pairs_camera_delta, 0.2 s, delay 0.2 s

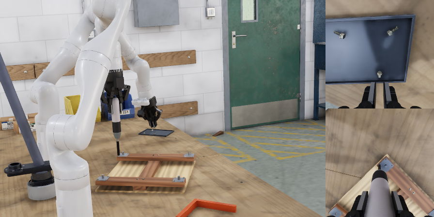R -181 -6 1749, 5 97 22, 82 -16 54, 32. L -49 69 2269, 20 86 47, -88 -5 47, 10. Camera 584, -5 -98 -21

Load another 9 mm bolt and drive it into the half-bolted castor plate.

R: position x=+1 y=+5 z=+0 rotation rx=-0.3 ry=+0.0 rz=+0.0 grip=-32 | L: position x=+0 y=+0 z=+0
